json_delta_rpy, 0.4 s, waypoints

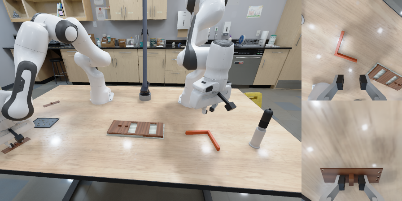R 572 -598 16, 0 0 -100, 93 -36 0, 24. L 490 350 200, 0 0 -100, 50 -87 0, 30. Camera 1050 144 532, -88 -8 -46, -9 100 -1

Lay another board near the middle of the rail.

{"right": {"position": {"x": -0.2, "y": -0.1, "z": -0.2}, "grip": 0.00}, "left": {"position": {"x": 0.0, "y": 0.1, "z": 0.0}}}
